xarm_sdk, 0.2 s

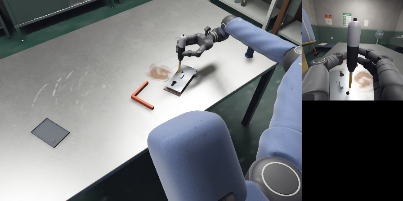R 833 -466 169, -11 99 1, 99 11 0, 26, tips 0 -26 176, 15 23 178, -15 23 177. Base. Camera -23 142 997, 58 -30 -76, -46 -89 0
arm.set_servo_cartesian([832.5, -466.1, 169.1, 26.7, -89.6, -110.4])
arm.set_gripper_position(146)
arm.move_thumb(0.0, -25.8, 175.7)
arm.move_index(15.2, 22.9, 177.6)
arm.move_middle(-15.2, 22.9, 177.4)
base.move(0.0, 0.0, 0.0)

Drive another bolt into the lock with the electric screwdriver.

arm.set_servo_cartesian([831.0, -466.0, 166.2, 37.7, -89.8, -121.5])
arm.set_gripper_position(63)
arm.move_thumb(0.0, 3.0, 162.8)
arm.move_index(15.2, -0.5, 167.8)
arm.move_middle(-15.2, 0.9, 169.3)
base.move(0.0, -0.1, 0.0)
